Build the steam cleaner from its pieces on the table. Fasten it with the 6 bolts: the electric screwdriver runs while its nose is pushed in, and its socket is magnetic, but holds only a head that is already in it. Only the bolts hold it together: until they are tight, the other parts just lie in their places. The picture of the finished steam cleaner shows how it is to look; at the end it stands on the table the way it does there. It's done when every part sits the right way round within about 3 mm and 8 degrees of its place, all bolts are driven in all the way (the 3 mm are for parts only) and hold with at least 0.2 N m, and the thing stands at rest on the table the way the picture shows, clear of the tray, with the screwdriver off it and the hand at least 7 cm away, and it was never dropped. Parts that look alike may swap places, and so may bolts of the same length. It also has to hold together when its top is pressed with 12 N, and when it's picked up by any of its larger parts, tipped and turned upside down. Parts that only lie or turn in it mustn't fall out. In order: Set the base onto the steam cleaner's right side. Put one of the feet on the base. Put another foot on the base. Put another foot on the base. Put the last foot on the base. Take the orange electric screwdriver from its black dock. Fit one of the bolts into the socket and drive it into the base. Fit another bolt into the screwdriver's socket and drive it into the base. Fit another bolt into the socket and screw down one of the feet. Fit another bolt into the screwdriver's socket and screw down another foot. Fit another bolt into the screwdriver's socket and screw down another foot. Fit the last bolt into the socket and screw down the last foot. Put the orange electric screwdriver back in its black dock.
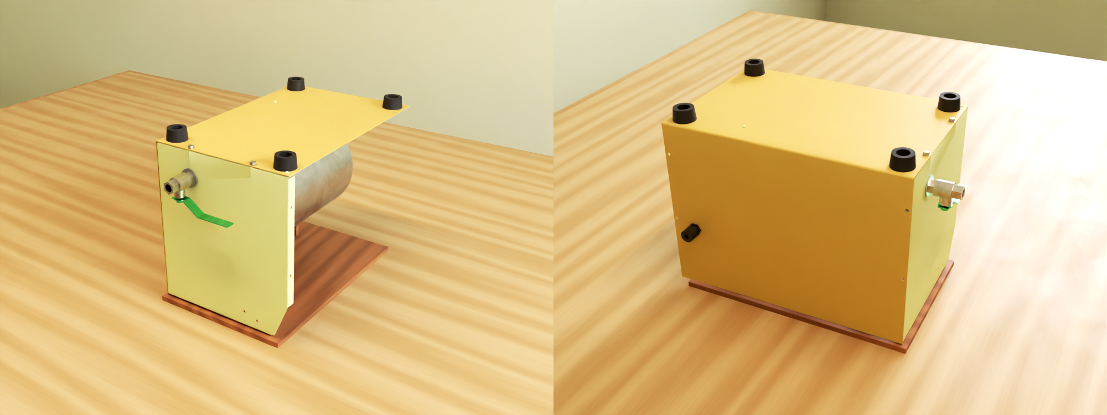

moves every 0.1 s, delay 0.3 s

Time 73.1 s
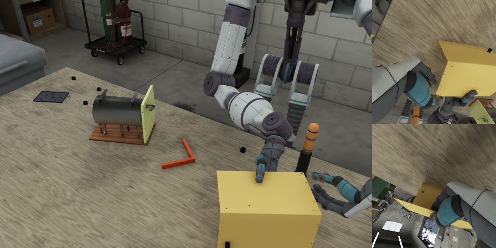C536 R553667417462463415501592460000t521549652i529564654m506568654e540675576 L593662410438516577483402507034t521469653i530415654m506415654e688626466

R500481501t504527488m500487494 L506456506472510490500
R500475501 L506460508471510491500
R498469502 L505459507470509492500e523473499
R495465505498501500500 L505458508469508493500
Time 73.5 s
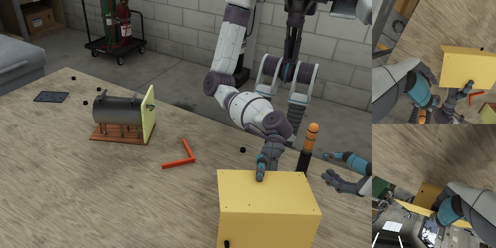C536 R553665417462463415501592460000t521549652i529564654m506569654e539675576 L597644411447539575476408531034t521469653i530415654m506415654e698611462

R492464509499502500500 L505460509469508494500
R490461511500503500500e495497497 L505462510469507496500
R489460511500503500500e487493494 L506463509469507498500
R489460512499503500500e475487490 L507465510469507498500
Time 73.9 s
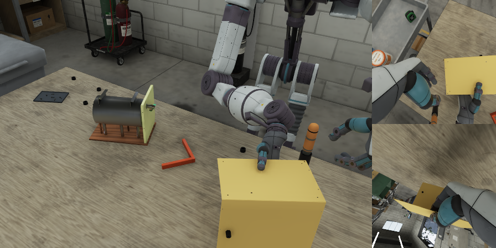C536 R552653418462464415501592461000t520549652i529564654m505569654e536673574 L600628413463576554473435571034t521469653i530415654m506415654e707600461

R488460512499503500500 L506469509472506499500
R488460512500503499500t505527488e483488489 L504477507479504500500
R489460512500503499500e475481486 L503487505488502501500
R488459511500503500500 L501495502496501501500
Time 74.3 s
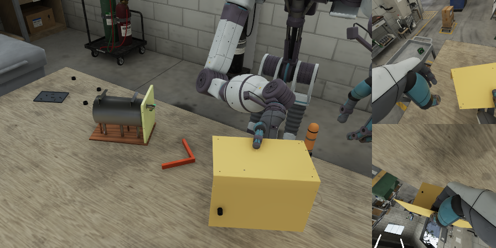C536 R548638423459466415499593464000t520549652i529564654m505569654e529669571 L603613415471594516480477595034t521469653i530415654m506415654e718593464

R487460511499503500500 L500499500
R487462512498503500500
R488461513498504500500
R489459513
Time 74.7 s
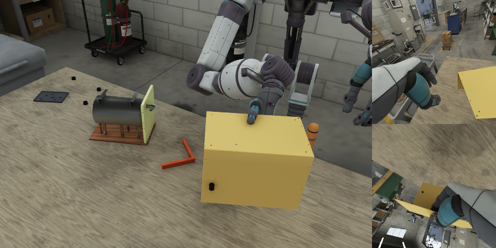C536 R543621429456469416498594467000t520549652i529563654m505569655e520662565 L604606416471596497484498599034t521469653i530415654m506415654e723590467

R491464511497503500500
R492472508
R495484505
R497492502498501500500
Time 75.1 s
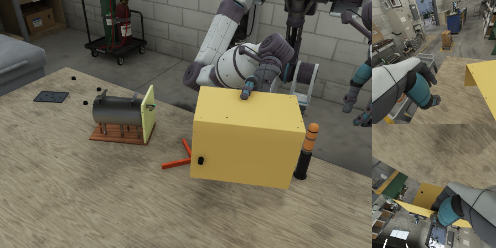C536 R538605435452470417497595468000t520549652i529563654m505569655e516657561 L604606416471596498484498599034t521469653i530415654m506415654e723590467

hold
Rt506527488
R500498501497501501500
hold
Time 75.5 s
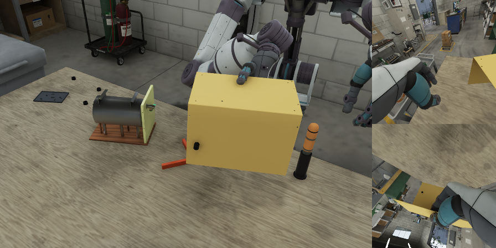C536 R535598437451470418497594467000t520549652i529563654m505569655e515655558 L604606416471596498484497599034t521469653i530415654m506415654e723590467

R500499500497500500500
hold
hold
hold
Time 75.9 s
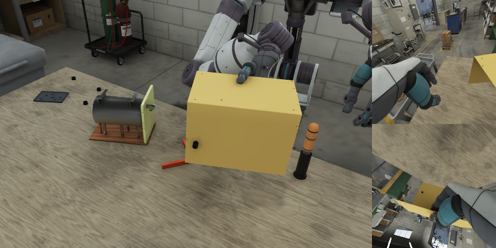C536 R535597437450469419496594466000t520549652i529563654m505569655e515655558 L604606416471596498484498599034t521469653i530415654m506415654e723590467

hold
hold
Rm501487493
hold
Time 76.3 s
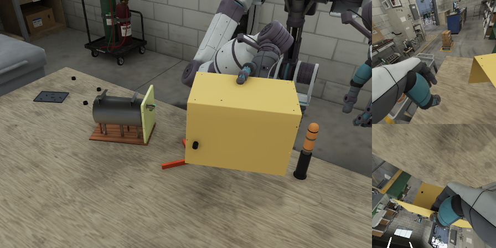C536 R535598437450469419496594466000t520549652i529563654m505569655e515655558 L604606416471596498484498599034t521469653i530415654m506415654e723590467

hold
Ri500480491
hold
hold
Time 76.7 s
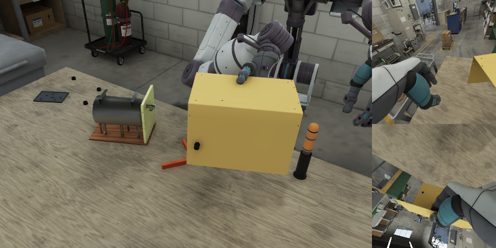C536 R535598437450469419496594466000t520549652i529563654m505568654e515655558 L604606416471596498484498599034t521469653i530415654m506415654e723590467

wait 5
Rt505527489
hold
hold
hold
Ri499481491
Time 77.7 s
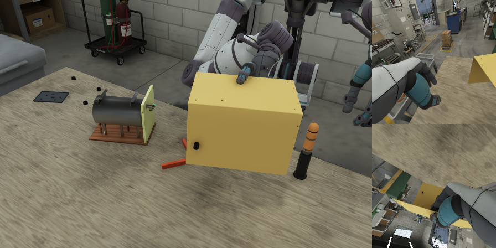C536 R535598437450469419496594466000t521548652i529563654m505568654e515655558 L604606416471596498484498599034t521469653i530415654m506415654e723590467

hold
hold
Ri496484492
Rt506528488
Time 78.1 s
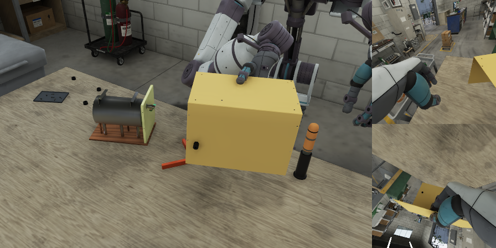C536 R535598437450469419496594466000t521548652i532562654m505569654e515655558 L604606416471596498484498599034t521469653i530415654m506415654e723590467

hold
Rm502486493
hold
Rt506528488
hold
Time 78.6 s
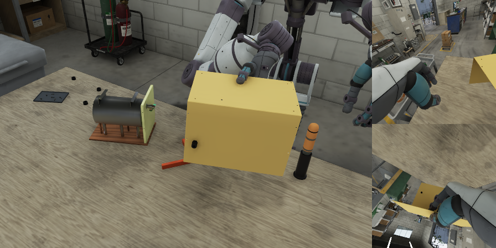C536 R535598437450469419496594466000t521548652i535561654m505569654e515655558 L604606416471596498484498599034t521469653i530415654m506415654e723590467

Ri494484492
Rt507528488
hold
hold
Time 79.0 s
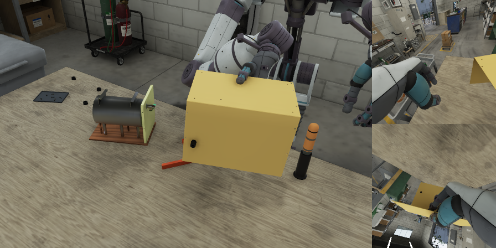C536 R535598437450469419497594466000t521548652i535561654m505569654e515655558 L604606416471596498484498599034t521469653i530415654m506415654e723590467

Ri494483492
Rm501485492
Ri496482491
Rt509528488
hold
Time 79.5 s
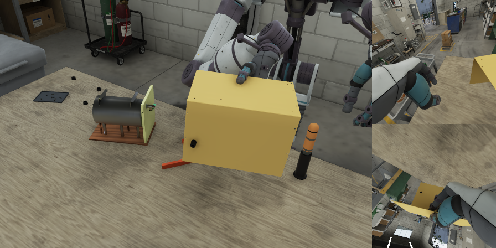C536 R535598437450469419497594466000t521548652i533562654m505569654e515655558 L604606416471596498484498599034t521469653i530415654m506415654e723590467

R500498501m503486493
B499498500
B499495500
L500499501 B498493500
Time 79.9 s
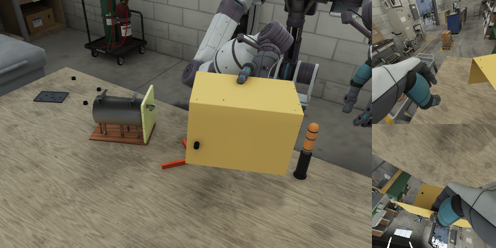C536 R535598437450469419496594466000t520548652i528562654m504569654e515655558 L604606416471596498484498599034t521469653i530415654m506415654e723590467

Ri500482492m500485492 B498491500
B497489500
B497486500
B496484500
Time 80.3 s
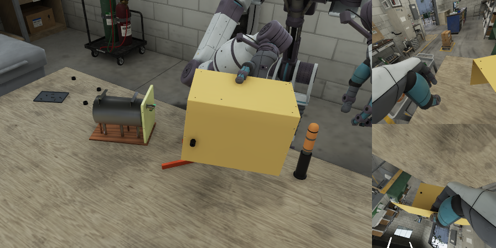C536 R534598439450469419496594466000t520548652i529562654m506569654e513655560 L602606417471596498484497599034t521469653i530415654m506415654e721590469

B495482500
B495480500
Ri495482491 B495478500
B494476500
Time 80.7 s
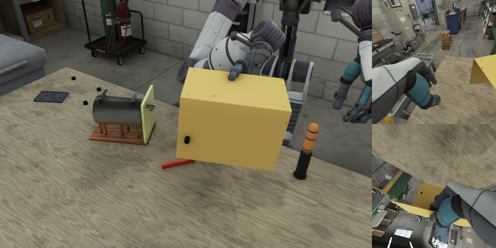C536 R530598442450469419496594466000t522548652i533561654m505569654e509655564 L599606421471596498484497599034t521469653i530415654m506415654e718590472

B493474500
B493473499
B493471499
B492469500
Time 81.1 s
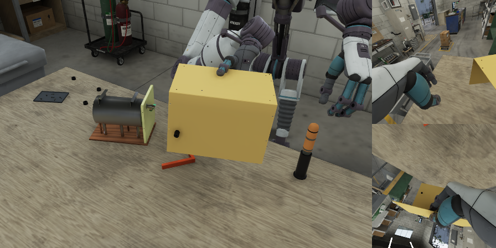C536 R522598450450469419496594466000t522548652i532562654m505569654e500655572 L590606429471596498484497599034t521469653i530415654m506415654e708590481

B492467500
B492466500
Rt508529488 B491465500
B491464500
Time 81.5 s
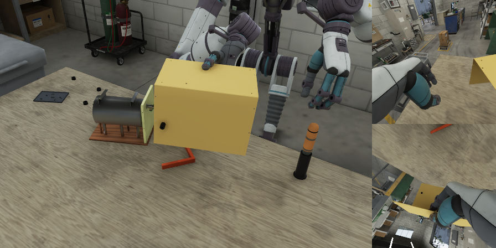C536 R513598458450469419496594466000t522548652i532562654m505569654e493655579 L582606437471596498484497599034t521469653i530415654m506415654e701590488

B491463500
B490462500
B490462500
Rm502485492 B490461499
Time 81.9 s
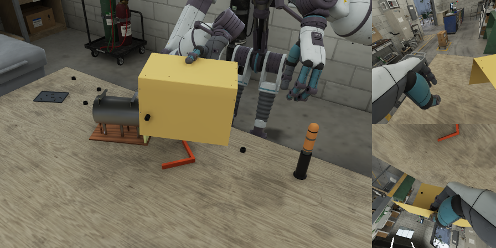C536 R502598469450469419496594466000t522548652i532562654m505569654e481655590 L570606447471596498484497599034t521469653i530415654m506415654e689590498

B490460499
B490460500
B490460500
B490459500
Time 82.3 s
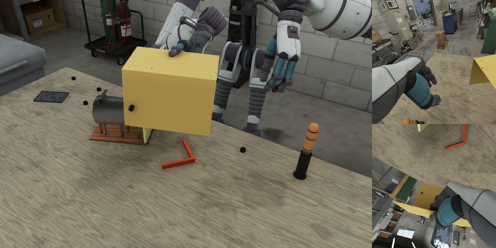C536 R487598482450469419496594466000t522548652i532562654m505569654e466655605 L556606461471596498484497599034t521469653i530415654m506415654e673590513

Ri496481490 B490459500
B490459500
B490460500
Ri498482491 B490461500
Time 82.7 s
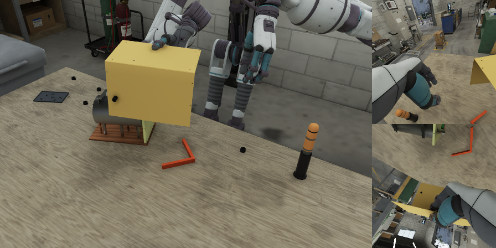C536 R476598493450469419496594466000t522548652i533562654m506569654e456655614 L544606472471596498484497599034t521469653i530415654m506415654e664590522

B490461500
B490461499
Rt509528488 B490462499
B491464500
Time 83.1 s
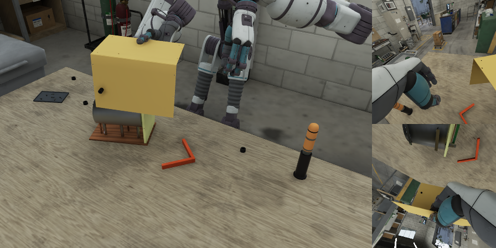C536 R461598507450469419496594466000t521548652i530562654m506569654e439655630 L529606486471596498484498599034t521469653i530415654m506415654e647590538

B491465500
B492466500
B492467500
B492468500
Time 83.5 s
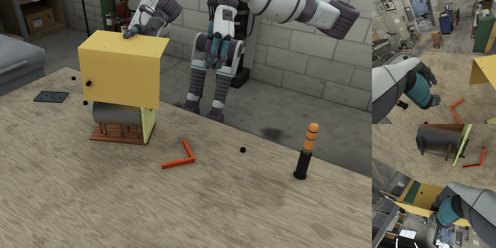C536 R450598518450469419496594466000t521548652i530562654m506569654e430655639 L518606496471596498484498599034t521469653i530415654m506415654e638590546

B492470500
B493472500
B493473500
B494475500
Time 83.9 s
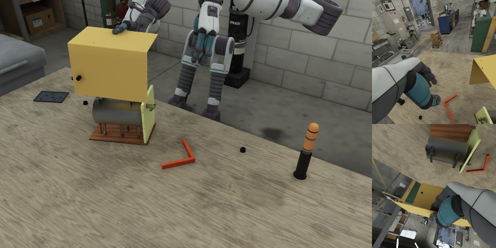C536 R439598528450469419496594466000t521548652i530562654m506569654e419655649 L508606506471596498484497599034t521469653i530415654m506415654e627590556

B494477500
B495479499
B495481499
Rm501484492 B496483500
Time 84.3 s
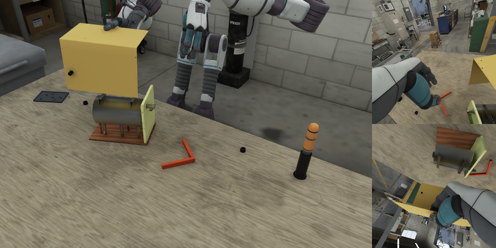C536 R431598536450469419496594466000t521548652i530562654m506569654e411655657 L499606514471596498484498599034t521469653i530415654m506415654e618590565

B496485500
B497488500
B498490500
B498492500
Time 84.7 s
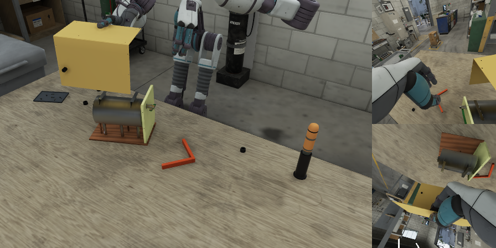C536 R424598542450469419496594466000t521548652i530562654m505569654e404655663 L492606520471596498485498599034t521469653i530415654m506415654e612590571

B498494500
hold
hold
hold
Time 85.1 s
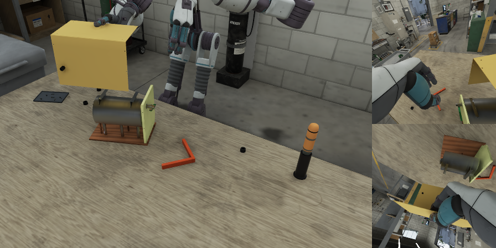C536 R420598545450469419496594466000t521548652i530562654m505568654e401655667 L489606524471596498485498599034t521469653i530415654m506415654e608590574

hold
hold
hold
hold
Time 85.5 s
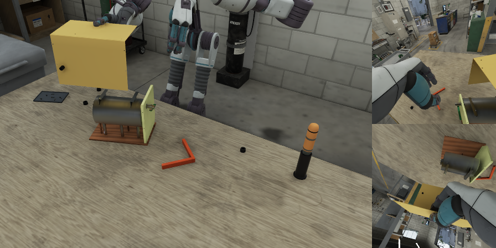C536 R420598546450469419496594466000t521548652i530562654m505568654e400655667 L488606524471596498485498599034t521469653i530415654m506415654e608590574

hold
hold
hold
hold
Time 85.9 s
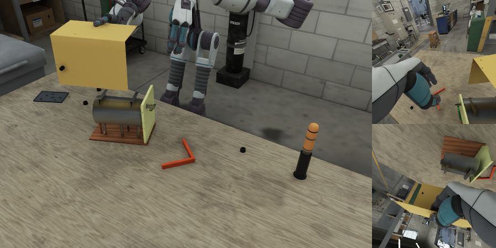C536 R420598546450469419496594466000t521548652i530562654m505568654e400655667 L488606524471596498485498599034t521469653i530415654m506415654e608590574

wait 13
Ri499482492
hold
Ri500483492m502484491
Ri503485493
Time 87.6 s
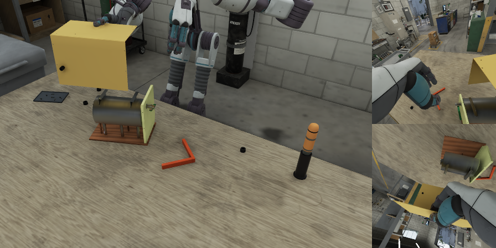C536 R420598546450469419496594466000t521548652i530562654m505568654e400655667 L488606524471596498485498599034t521469653i530415654m506415654e608590574

Rt509529488
Ri503484493
Ri500482492m502485492
Ri498480491
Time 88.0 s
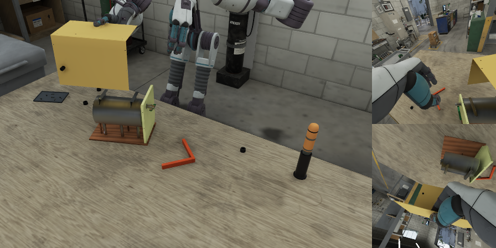C536 R420598546450469419496594466000t521548652i526563654m505568654e400655667 L488606524471596498485498599034t521469653i530415654m506415654e608590574

Rt505528488i494479490
hold
Ri499482492
hold
